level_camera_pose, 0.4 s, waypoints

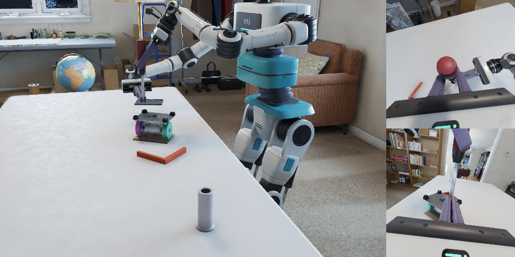R -211 423 1514, 30 18 -94, -95 0 -31, 3. L -215 277 1503, -58 81 -8, -13 0 99, 30. Base. Camera 572, 0 34 94, 100 0 0
R447606629530518406405500469003 L446569626442581492487500599030 B500500500

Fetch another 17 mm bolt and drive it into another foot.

R447605629529517406405500470000 L446571625443582492487500599000
